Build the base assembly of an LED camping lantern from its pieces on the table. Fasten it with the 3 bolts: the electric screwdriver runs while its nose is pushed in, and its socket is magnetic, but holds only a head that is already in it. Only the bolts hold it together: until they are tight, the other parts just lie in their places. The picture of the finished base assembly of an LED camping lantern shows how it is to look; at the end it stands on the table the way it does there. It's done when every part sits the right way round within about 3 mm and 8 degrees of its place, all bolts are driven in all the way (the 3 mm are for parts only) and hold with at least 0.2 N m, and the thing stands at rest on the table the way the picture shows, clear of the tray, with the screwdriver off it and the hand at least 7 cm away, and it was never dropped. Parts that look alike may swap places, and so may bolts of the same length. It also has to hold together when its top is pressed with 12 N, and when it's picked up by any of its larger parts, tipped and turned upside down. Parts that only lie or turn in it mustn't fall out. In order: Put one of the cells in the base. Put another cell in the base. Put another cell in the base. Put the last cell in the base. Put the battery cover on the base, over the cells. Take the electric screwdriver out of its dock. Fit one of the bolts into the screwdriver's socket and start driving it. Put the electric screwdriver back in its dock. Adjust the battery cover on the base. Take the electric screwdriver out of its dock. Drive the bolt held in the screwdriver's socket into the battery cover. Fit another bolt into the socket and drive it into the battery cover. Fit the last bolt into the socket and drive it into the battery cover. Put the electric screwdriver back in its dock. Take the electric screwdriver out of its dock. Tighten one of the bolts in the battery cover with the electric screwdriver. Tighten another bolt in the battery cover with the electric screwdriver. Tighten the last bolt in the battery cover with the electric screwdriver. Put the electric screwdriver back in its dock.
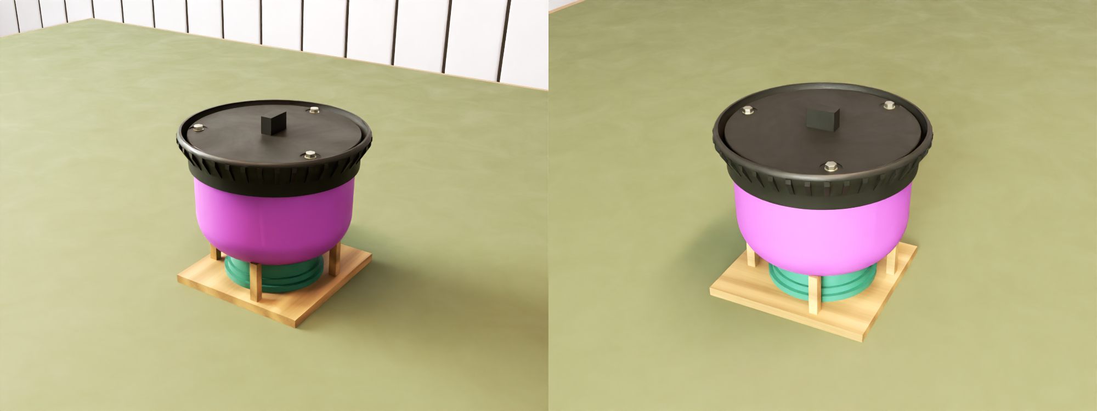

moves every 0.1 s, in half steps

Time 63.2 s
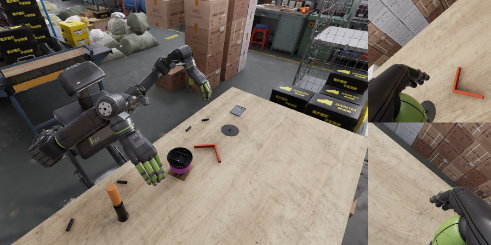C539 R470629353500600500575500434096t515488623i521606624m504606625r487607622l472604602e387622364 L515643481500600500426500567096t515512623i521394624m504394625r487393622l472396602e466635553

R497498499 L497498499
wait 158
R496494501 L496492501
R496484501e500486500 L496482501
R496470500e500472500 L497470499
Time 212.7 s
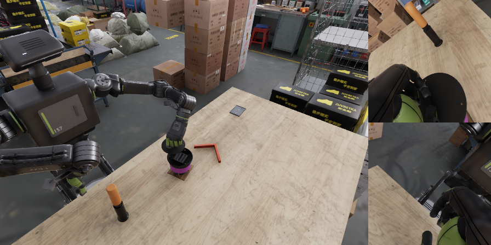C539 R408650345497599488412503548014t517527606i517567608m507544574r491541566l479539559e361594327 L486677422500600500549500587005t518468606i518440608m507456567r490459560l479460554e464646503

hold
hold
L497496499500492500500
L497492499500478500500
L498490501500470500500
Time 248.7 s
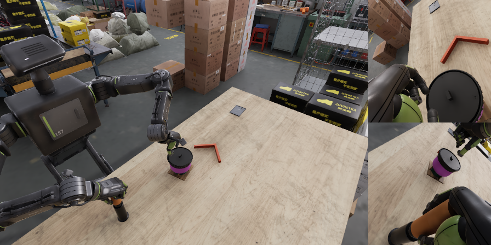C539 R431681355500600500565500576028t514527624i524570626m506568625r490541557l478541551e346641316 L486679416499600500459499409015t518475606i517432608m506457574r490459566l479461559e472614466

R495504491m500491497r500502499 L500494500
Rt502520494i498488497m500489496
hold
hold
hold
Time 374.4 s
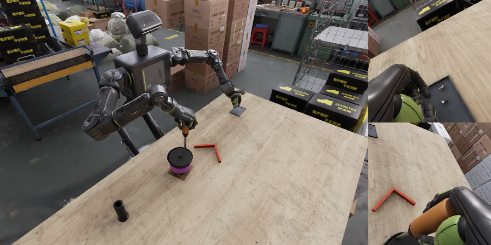C539 R500652428500600505599499514027t515527624i524571625m506567625r490543556l478542551e408636409 L595715554516598486438499421002t517466606i518441608m506457574r490460566l479461559e547642608

R495496504
R494498502
hold
R495496498
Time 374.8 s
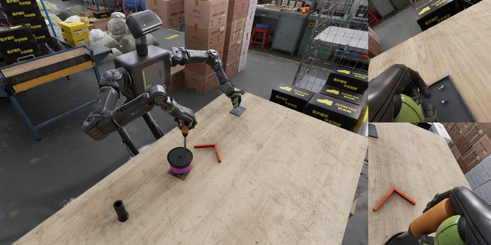C539 R499652428500600504599499514027t514527624i524571625m506567625r490543556l478542551e408636409 L595715554516598486438499421002t517466606i518441608m506457574r490460566l479461559e547642608

hold
R497498497
R499498498
hold
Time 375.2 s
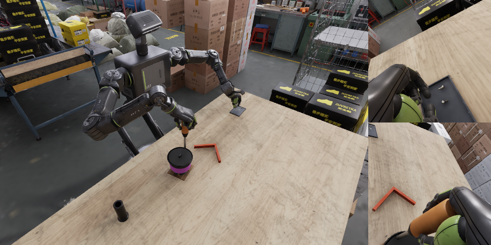C539 R499652427500600505599499514027t514527624i524571625m506567625r490543556l478542551e408636409 L595715554516598486438499421002t517466606i518441608m506457574r490460566l479461559e547642608

R501496502
R501496502
hold
R496496501
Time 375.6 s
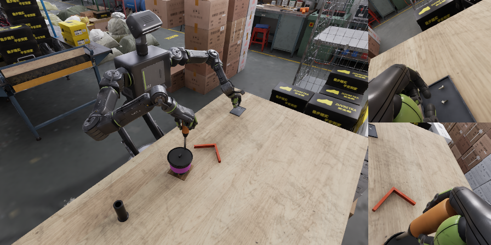C539 R500652428500600505599499514027t514527624i524571625m506567625r490543556l478542551e408636409 L595715554516598486438499421002t517466606i518441608m506457574r490460566l479461559e547642608

hold
R496498500
hold
R496496500
hold
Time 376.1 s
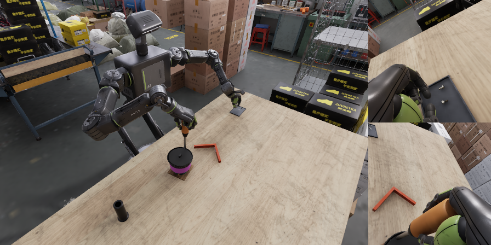C539 R499652428500600505599499514027t514527624i524571625m506567625r490543556l478542551e408636409 L595715554516598486438499421002t517466606i518441608m506457574r490460566l479461559e547642608

hold
R498498501
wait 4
Re532560511
hold
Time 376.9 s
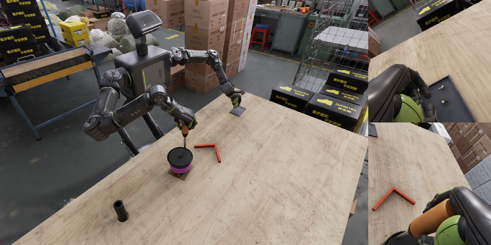C539 R499652427500600504599499514027t514527624i524571625m506567625r490543556l478542551e410641410 L595715554516598486438499421002t517466606i518441608m506457574r490460566l479461559e547643608

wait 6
Rt502520494
hold
hold
hold
hold
Ri498488497
hold
R496496501
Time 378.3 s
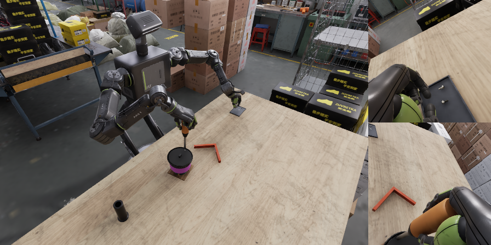C539 R499652427500600504599499514027t514527624i524571625m506567625r490543556l478542551e412643410 L595715554516598486438499421002t517466606i518441608m506457574r490460566l479461559e547643608

hold
R497494503
R497492503
R498490501
R498488501
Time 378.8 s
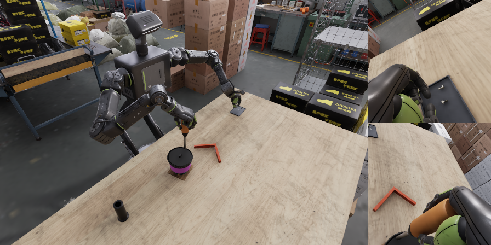C539 R499652428500600505599499514027t515527624i524571625m506567625r490543556l478542551e412643410 L595715554516598486438499421002t517466606i518441608m506457574r490460566l479461559e547643608

R496490501
hold
hold
hold
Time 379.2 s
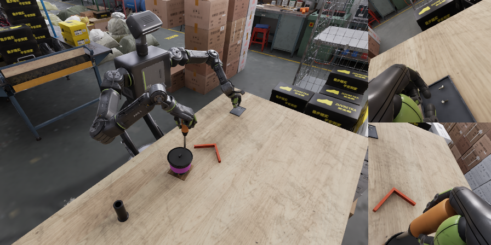C539 R499651428500600505599499514027t515527624i524571625m506567625r490543556l478542551e412643410 L595715554516598486438499421002t517466606i518441608m506457574r490460566l479461559e547643608

hold
hold
R497490499
R497482497
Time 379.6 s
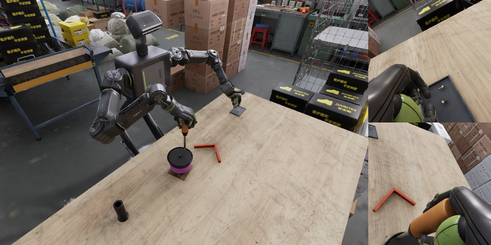C539 R499651428500600504599499514027t515527624i524571625m506567625r490543556l478542551e412643410 L595715554516598486438499421002t517466606i518441608m506457574r490460566l479461559e547643608

R499478498
R500480500
R500486500
R498492501
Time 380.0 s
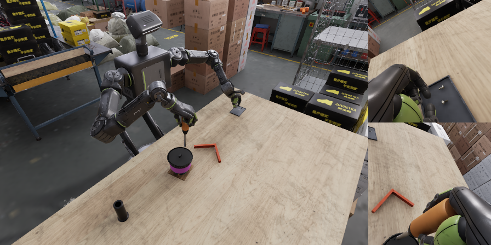C539 R499647427500600505599499514027t515527624i524571625m506567625r490543556l478542551e414641410 L595715554516598486438499421002t517466606i518441608m506457574r490460566l479461559e547643608

hold
hold
hold
hold
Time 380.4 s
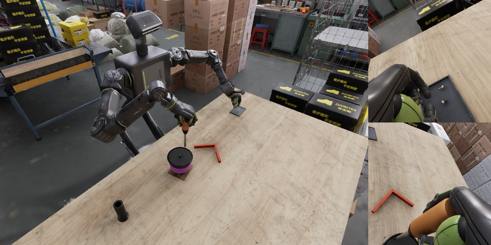C539 R499647428500600504599499514027t515527624i524571625m506567625r490543556l478542551e414641410 L595715554516598486438499421002t517466606i518441608m506457574r490460566l479461559e547643608

hold
hold
hold
hold
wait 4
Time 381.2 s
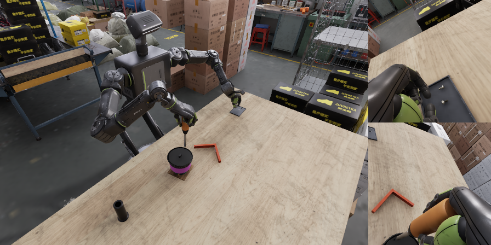C539 R499647428500600504599499514027t515527624i524571625m506567625r490543556l478542551e414641410 L595715554516598486438499421002t517466606i518441608m506457574r490460566l479461559e547643608

R494506502
R495514504
R495514504
R496508501
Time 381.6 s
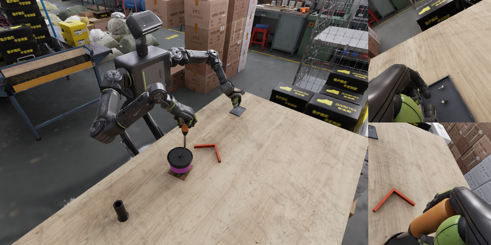C539 R499650428500600504599499514027t515527624i524571625m506567625r490543556l478542551e412642410 L595715554516598486438499421002t517466606i518441608m506457574r490460566l479461559e547643608

hold
R498498501
hold
Rm500492497
hold
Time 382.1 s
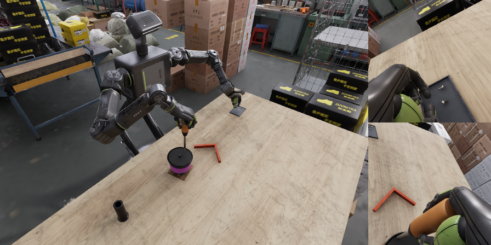C539 R499651428500600504599499514027t515527624i524571625m506567625r490543556l478542551e412643410 L595715554516598486438499421002t517466606i518441608m506457574r490460566l479461559e547643608

hold
hold
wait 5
R496498501
R498500501
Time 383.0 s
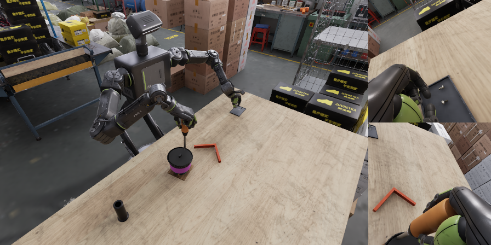C539 R499651428500600504599499514027t515527624i524571625m506567625r490543556l478542551e412643410 L595715554516598486438499421002t517466606i518441608m506457574r490460566l479461559e547643608

R498500501
R498500501t501520494
R498500501
R498500501
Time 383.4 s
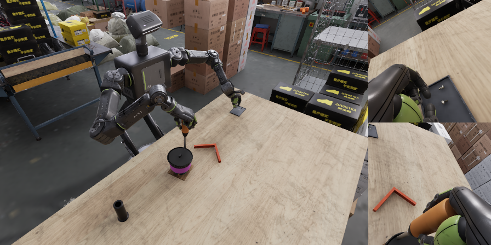C539 R499652428500600504599499514027t514527624i524571625m506567625r490543556l478542551e412643410 L595715554516598486438499421002t517466606i518441608m506457574r490460566l479461559e547643608

hold
R496500501
hold
R497500499
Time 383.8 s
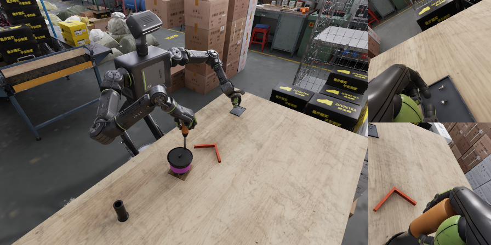C539 R499653428500600504599499514027t514527624i524571625m506567625r490543556l478542551e412644410 L595715554516598486438499421002t517466606i518441608m506457574r490460566l479461559e547643608

R498500501
R498500501
hold
R498496501t502520494
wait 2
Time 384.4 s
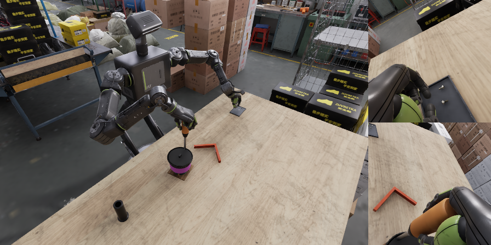C539 R499653428500600504599499514027t514527624i524571625m506567625r490543556l478542551e412644410 L595715554516598486438499421002t517466606i518441608m506457574r490460566l479461559e547643608

hold
R496496500
hold
hold
R498496501
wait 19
R496500500
R496502500
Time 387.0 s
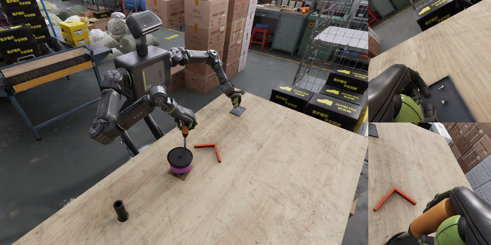C539 R499654428500600504599499514027t514527624i524571625m506567625r490543556l478542551e411644410 L595715554516598486438499421002t517466606i518441608m506457574r490460566l479461559e547643608

R495506498
R495508498
R497508499
R497506499
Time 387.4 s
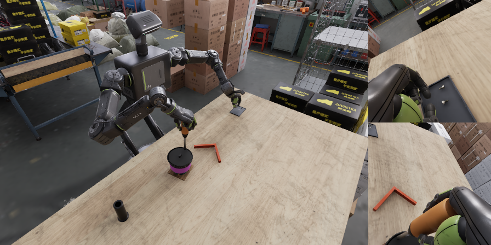C539 R499654428501600504599498514027t514527624i524571625m506567625r490543556l478542551e411645410 L595715554516598486438499421002t517466606i518441608m506457574r490460566l479461559e547643608

R497506499
hold
hold
hold
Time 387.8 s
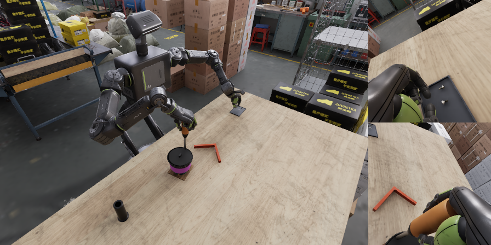C539 R499654428501600505599499514027t514527624i524571625m506567625r490543556l478542551e411645410 L595715554516598486438499421002t517466606i518441608m506457574r490460566l479461559e547643608

hold
hold
hold
R496506501
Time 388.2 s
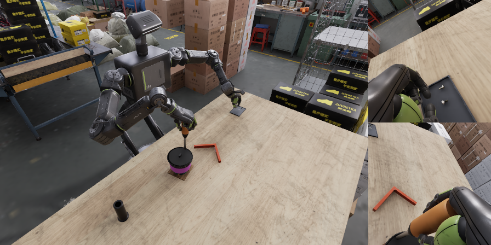C539 R499654428501600505599499514027t514527624i524571625m506567625r490543556l478542551e411645410 L595715554516598486438499421002t517466606i518441608m506457574r490460566l479461559e547643608

hold
hold
R497504499
R497500499
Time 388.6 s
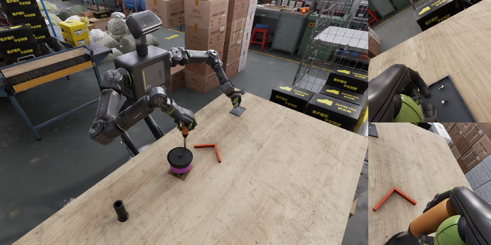C539 R499654428501600505599499514027t514527624i524571625m506567625r490543556l478542551e411645410 L595715554516598486438499421002t517466606i518441608m506457574r490460566l479461559e547643608

R496500500
R496500500
hold
hold
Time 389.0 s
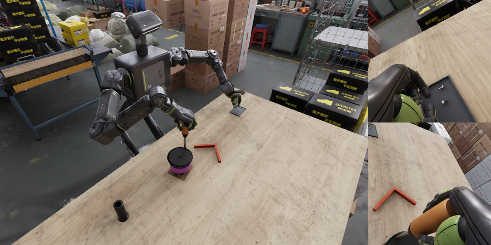C539 R499654428501600505599499514027t514527624i524571625m506567625r490543556l478542551e411644410 L595715554516598486438499421002t517466606i518441608m506457574r490460566l479461559e547643608

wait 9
R496500501
R496496500
R497494499
R497494499
hold
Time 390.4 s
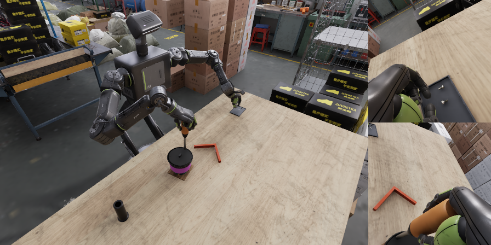C539 R499653428500600505599499514027t514527624i524571625m506567625r490543556l478542551e411644410 L595715554516598486438499421002t517466606i518441608m506457574r490460566l479461559e547643608

hold
hold
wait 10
Rt503520494
hold
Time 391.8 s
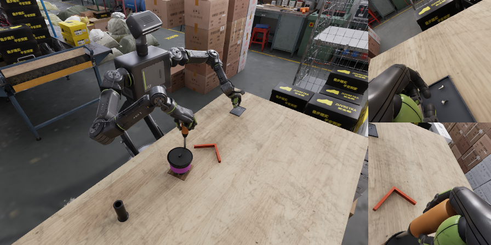C539 R499653428500600505599499514027t515527624i524571625m506567625r490543556l478542551e411644410 L595715554516598486438499421002t517466606i518441608m506457574r490460566l479461559e547643608

R497494503
R498492505t501520494
R498492505
R497492503
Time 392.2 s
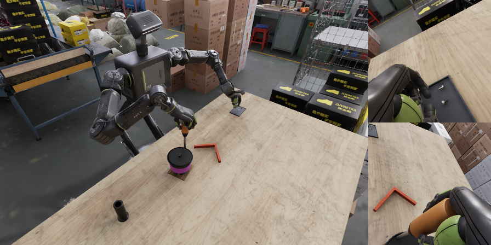C539 R499653428500600505599499514027t515527624i524571625m506567625r490543556l478542551e412644410 L595715554516598486438499421002t517466606i518441608m506457574r490460566l479461559e547643608

R496490501
R496490501
R498490501
R498490501
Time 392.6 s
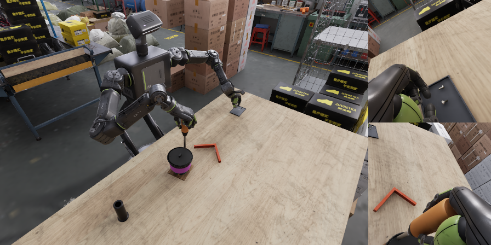C539 R499652429500600504599499514027t515527624i524571625m506567625r490543556l478542551e412643410 L595715554516598486438499421002t517466606i518441608m506457574r490460566l479461559e547643608

R498488501
hold
R496492501
hold
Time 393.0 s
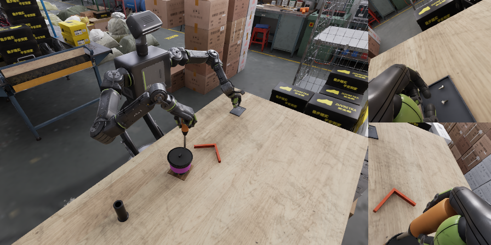C539 R499650429500600504599499514027t515527624i524571625m506567625r490543556l478542551e413643410 L595715554516598486438499421002t517466606i518441608m506457574r490460566l479461559e547643608

hold
R497496499
hold
R497492499m500492498
R497486499
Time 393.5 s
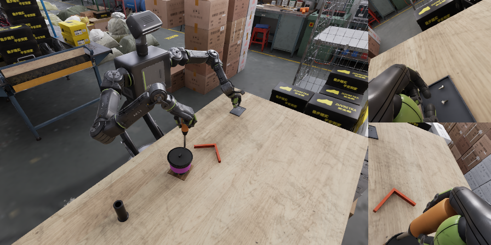C539 R499650428500600504599499514027t515527624i524571625m506567625r490543556l478542551e413643410 L595715554516598486438499421002t517466606i518441608m506457574r490460566l479461559e547643608

R500480500
R500480500m500492497
R497484499
hold
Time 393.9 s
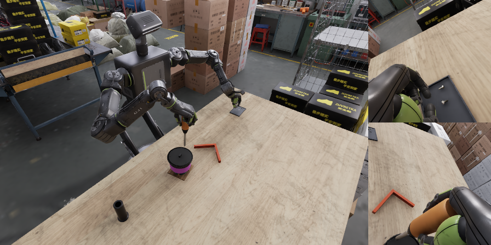C539 R499647428500600505599499514027t515527624i524571625m506567625r490543556l478542551e414641410 L595715554516598486438499421002t517466606i518441608m506457574r490460566l479461559e547643608

hold
hold
R498496501
hold
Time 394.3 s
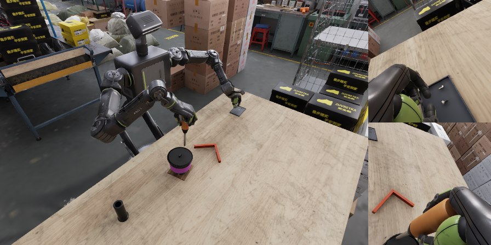C539 R499647428500600504599499514027t515527624i524571625m506567625r490543556l478542551e414641410 L595715554516598486438499421002t517466606i518441608m506457574r490460566l479461559e547643608

hold
hold
hold
hold
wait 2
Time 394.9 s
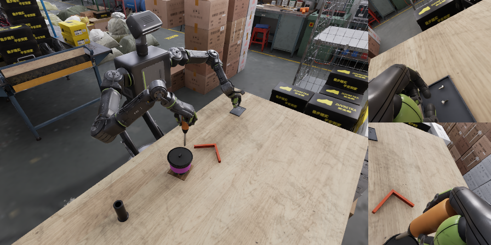C539 R499647428500600504599499514027t515527624i524571625m506567625r490543556l478542551e414641410 L595715554516598486438499421002t517466606i518441608m506457574r490460566l479461559e547643608

R498498501t501520494
R498508501
R498518501
R497518499
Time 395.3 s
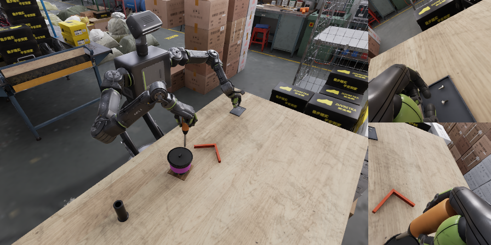C539 R499649428500600505599499514027t514527624i524571625m506567625r490543556l478542551e413642410 L595715554516598486438499421002t517466606i518441608m506457574r490460566l479461559e547643608

R499512498
hold
hold
hold
hold
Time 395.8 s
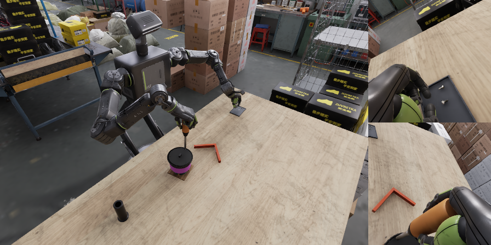C539 R500651428500600504599499514027t514527624i524571625m506567625r490543556l478542551e413643410 L595715554516598486438499421002t517466606i518441608m506457574r490460566l479461559e547643608

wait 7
R496496501
R494498502
R494500500
R496500500
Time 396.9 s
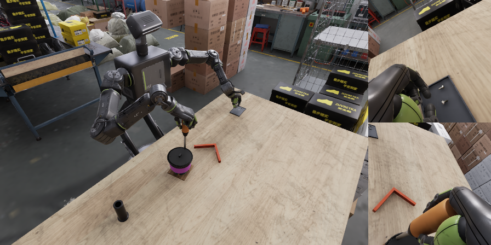C539 R499652428500600504599499514027t514527624i524571625m506567625r490543556l478542551e412643410 L595715554516598486438499421002t517466606i518441608m506457574r490460566l479461559e547643608

R496500500
R498500501
R498500501
R497500499
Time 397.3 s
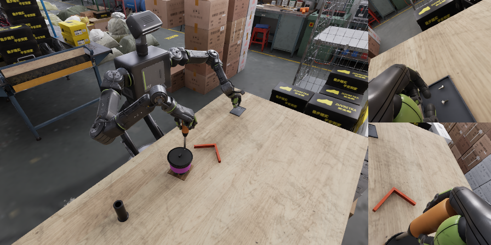C539 R499652428500600504599499514027t514527624i524571625m506567625r490543556l478542551e412644410 L595715554516598486438499421002t517466606i518441608m506457574r490460566l479461559e547643608

R498496501
hold
hold
hold
R496496501
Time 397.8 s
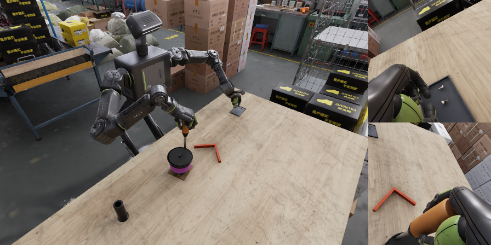C539 R499653428500600505599499514027t514527624i524571625m506567625r490543556l478542551e412644410 L595715554516598486438499421002t517466606i518441608m506457574r490460566l479461559e547643608

hold
hold
hold
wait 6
R498492501
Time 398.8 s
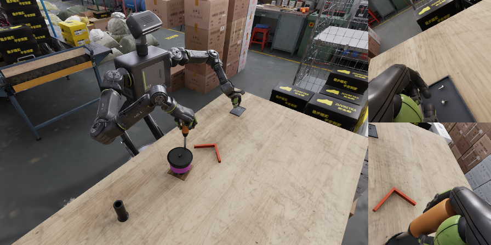C539 R499653428500600504599499514027t514527624i524571625m506567625r490543556l478542551e412644410 L595715554516598486438499421002t517466606i518441608m506457574r490460566l479461559e547643608

R498490501
hold
hold
R498498501
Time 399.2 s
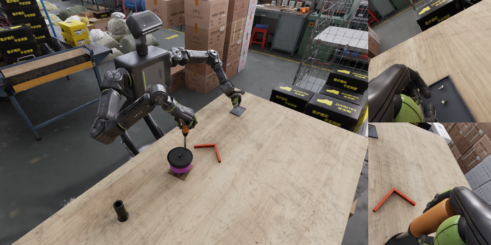C539 R499652428500600504599499514027t514527624i524571625m506567625r490543556l478542551e413643410 L595715554516598486438499421002t517466606i518441608m506457574r490460566l479461559e547643608

hold
R496500501
hold
R496498500
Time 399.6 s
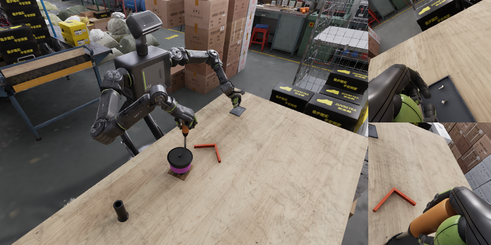C539 R499652428500600504599499514027t514527624i524571625m506567625r490543556l478542551e412644410 L595715554516598486438499421002t517466606i518441608m506457574r490460566l479461559e547643608

R496496501
hold
R498496501
hold
hold
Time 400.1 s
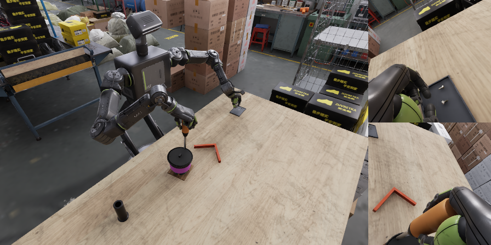C539 R499652428500600504599499514027t514527624i524571625m506567625r490543556l478542551e412644410 L595715554516598486438499421002t517466606i518441608m506457574r490460566l479461559e547643608

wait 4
Rt502520494
hold
hold
hold
R498494501
R498490501
hold
hold
